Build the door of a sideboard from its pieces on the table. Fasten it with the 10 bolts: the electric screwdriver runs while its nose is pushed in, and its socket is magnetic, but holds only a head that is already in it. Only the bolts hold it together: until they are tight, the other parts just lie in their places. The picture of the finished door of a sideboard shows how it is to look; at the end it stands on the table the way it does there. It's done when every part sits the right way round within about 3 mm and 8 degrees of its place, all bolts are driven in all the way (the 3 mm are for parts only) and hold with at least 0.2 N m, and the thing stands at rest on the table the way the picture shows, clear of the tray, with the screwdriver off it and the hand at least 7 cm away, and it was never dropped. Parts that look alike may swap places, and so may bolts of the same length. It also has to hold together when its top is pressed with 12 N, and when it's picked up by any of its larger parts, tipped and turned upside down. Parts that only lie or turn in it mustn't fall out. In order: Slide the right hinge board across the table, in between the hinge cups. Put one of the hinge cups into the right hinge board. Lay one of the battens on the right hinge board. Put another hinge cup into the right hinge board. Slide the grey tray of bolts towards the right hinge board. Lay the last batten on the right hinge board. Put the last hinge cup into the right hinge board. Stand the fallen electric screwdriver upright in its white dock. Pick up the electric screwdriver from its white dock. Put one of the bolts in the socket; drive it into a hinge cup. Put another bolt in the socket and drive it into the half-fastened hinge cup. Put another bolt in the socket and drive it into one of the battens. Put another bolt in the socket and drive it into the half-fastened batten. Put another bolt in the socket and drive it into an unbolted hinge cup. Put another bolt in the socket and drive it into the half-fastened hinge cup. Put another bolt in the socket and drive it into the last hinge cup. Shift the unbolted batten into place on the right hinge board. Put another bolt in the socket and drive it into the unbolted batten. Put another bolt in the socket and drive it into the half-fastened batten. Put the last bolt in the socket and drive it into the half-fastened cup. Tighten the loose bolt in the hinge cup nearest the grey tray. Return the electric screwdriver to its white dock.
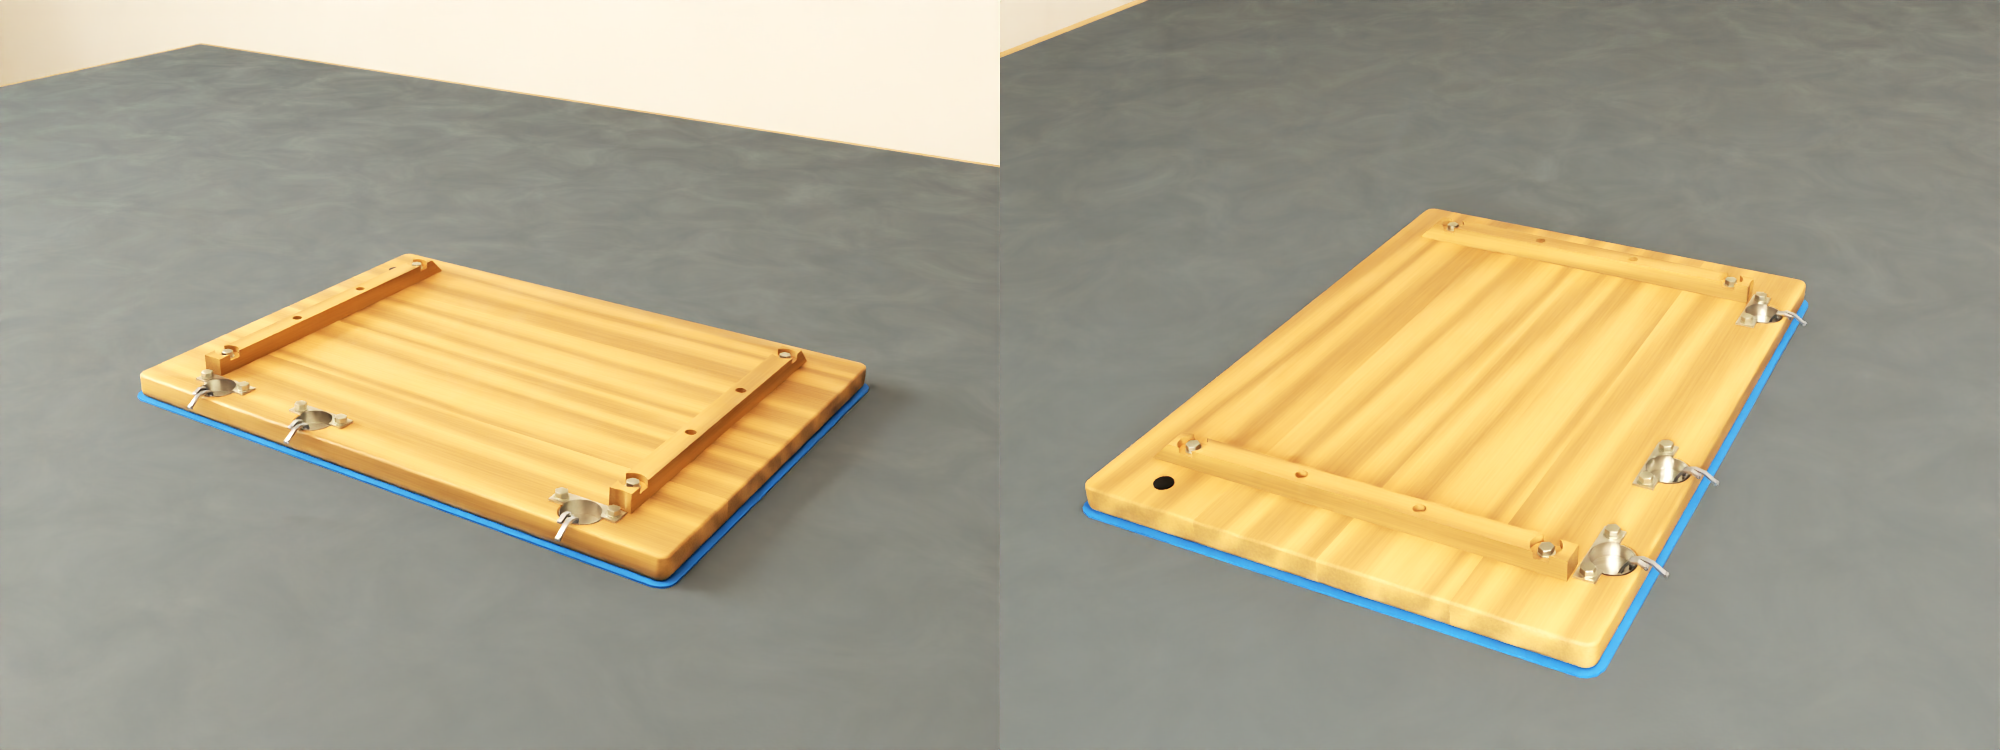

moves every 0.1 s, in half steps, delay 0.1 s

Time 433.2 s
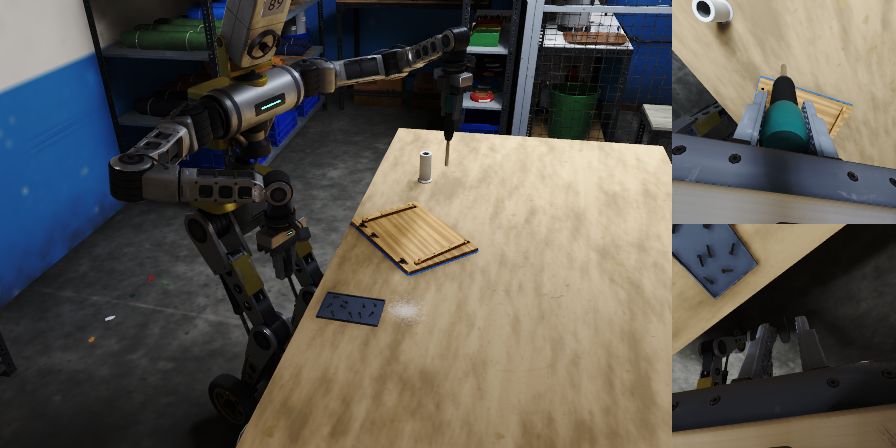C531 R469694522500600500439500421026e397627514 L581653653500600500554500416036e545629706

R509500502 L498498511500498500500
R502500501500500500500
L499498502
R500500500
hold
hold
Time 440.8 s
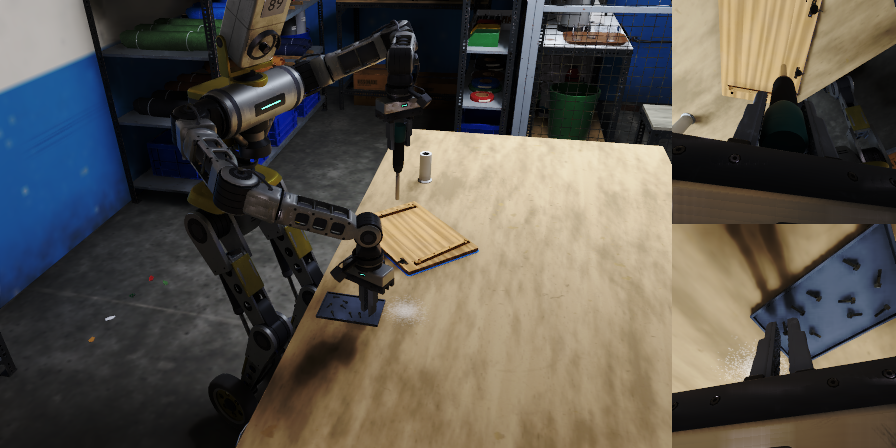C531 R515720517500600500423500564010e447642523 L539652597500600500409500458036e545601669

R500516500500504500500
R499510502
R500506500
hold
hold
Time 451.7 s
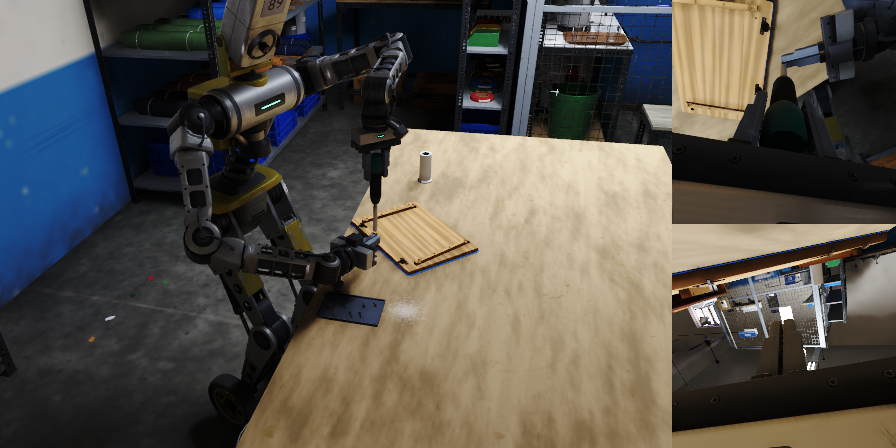C531 R523706574559514580420500559002e422677531 L523662574499600500409499458036e539604644

L501504498
L500502500
L500500500
hold
hold
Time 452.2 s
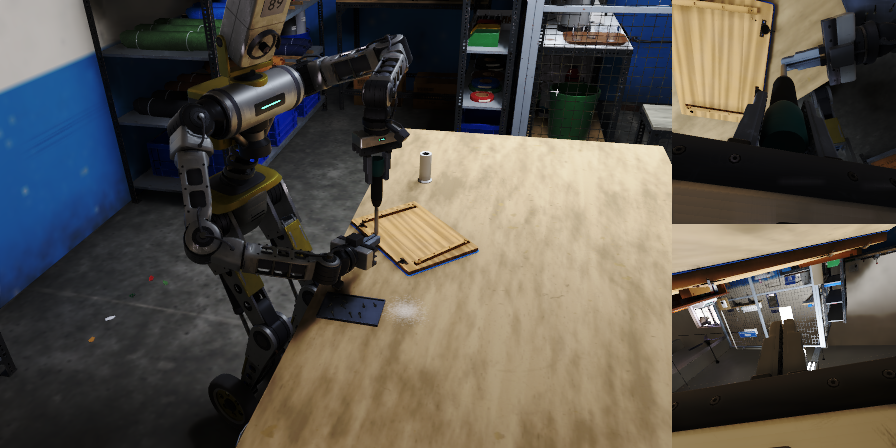C531 R523706574559514580419500559002e422677531 L523663573499600500409499458036e539604644

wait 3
L499502502
L499504502500494500500
L502502501500480500500
L502502501500466500500
L500500503500462500500
L497500503500462500500
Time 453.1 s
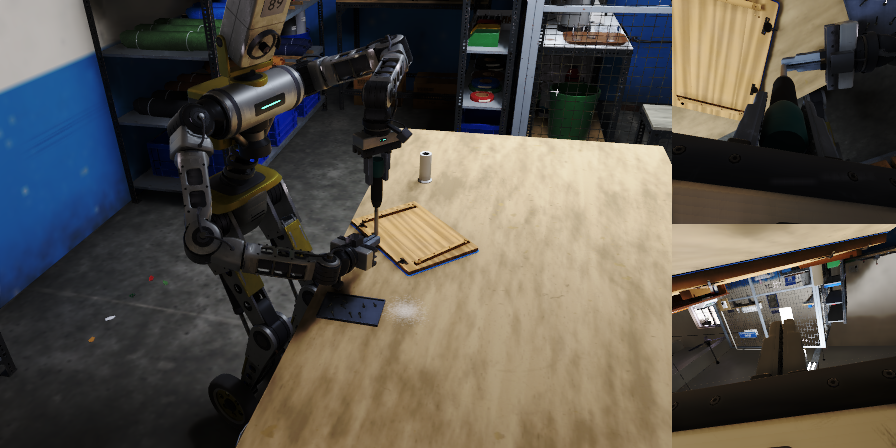C531 R523706574559514580419500559002e422677531 L523664574499600499418499442036e539604644

L497500500500462500500
L498500499502462501500
L500500497502462501500
L501500498500462500500
L503500500500462500500
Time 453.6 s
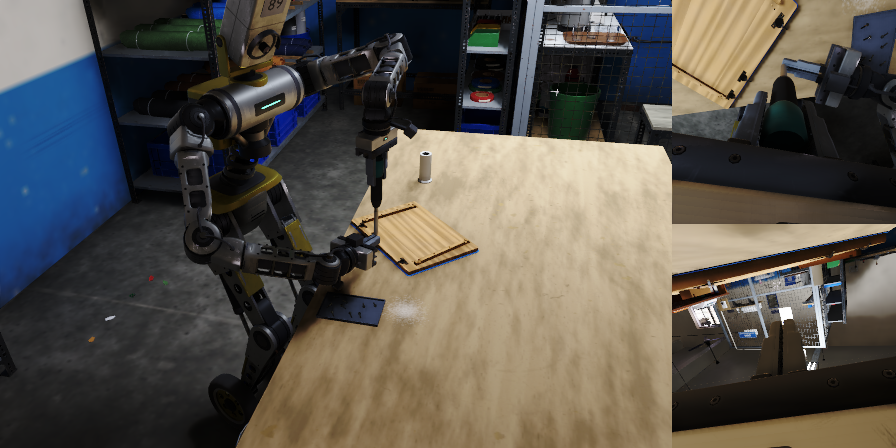C531 R523706574559514580419500559002e422677531 L523664573500600500441500419036e539604644

L503500503500462500500
L502500504500462500500
L502500504500464500500
L499500504500464500500
L497500503500462500500
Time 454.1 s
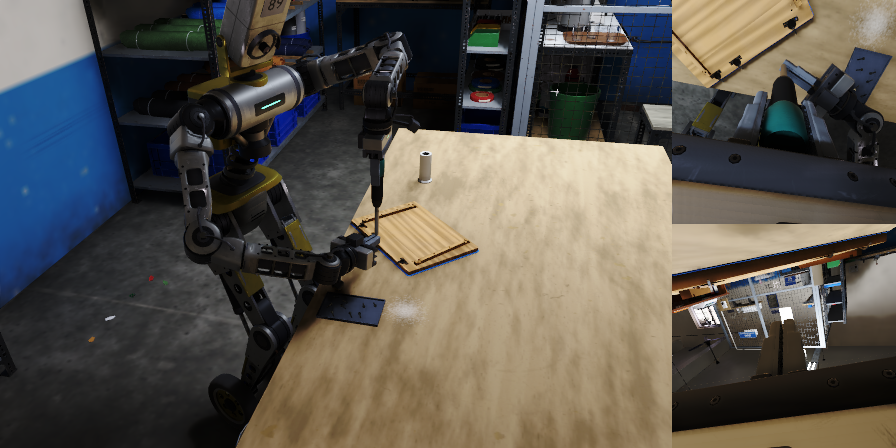C531 R523706574559514580419500559002e422677531 L524664574500600499474499404036e539603645

L496500502502462501500
L496500499500462500500
L496500499500462500500
L498500499502462501500
L501500498500462503500
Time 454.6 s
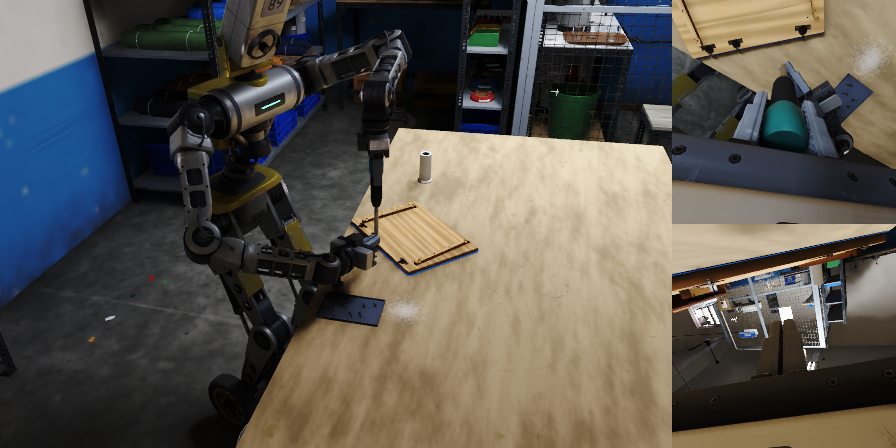C531 R523706574559514580419500559002e422677531 L523664574501600499510499401036e538602645

L502500501499462502500
L500498503499462502500
L499500502500474500500
L500500500500504500500
L500502500500518500500
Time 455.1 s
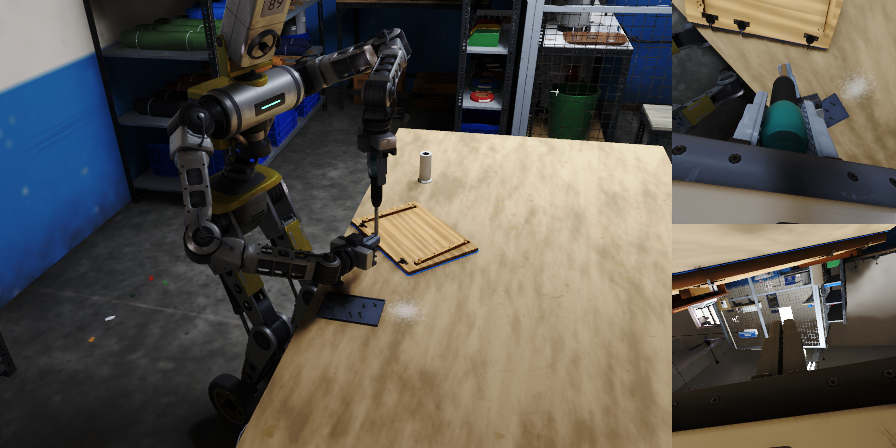C531 R523706574559514580419500559002e422677531 L523664574500600500542499409036e538601645

L500502500500500500500
L500500500500488500500
L500500500500498500500
L500500500500508500500
hold
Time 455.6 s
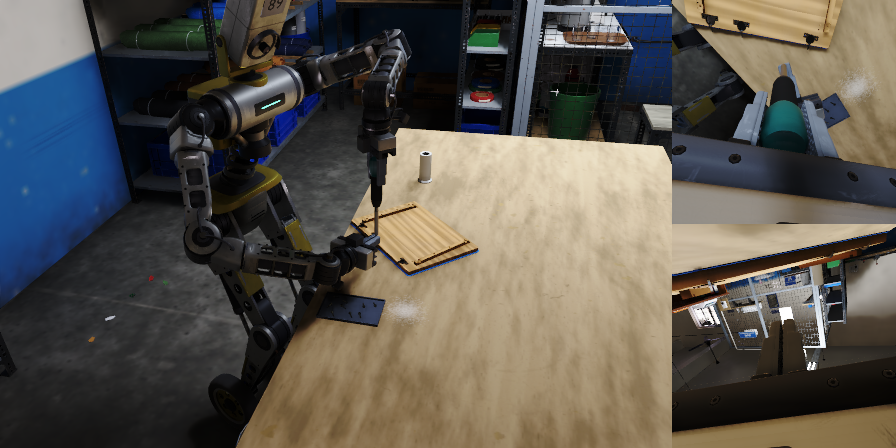C531 R523706574559514580420500559002e422677531 L523664574500600500539500408036e538601645

L500500500
hold
hold
Le536684481
hold
hold
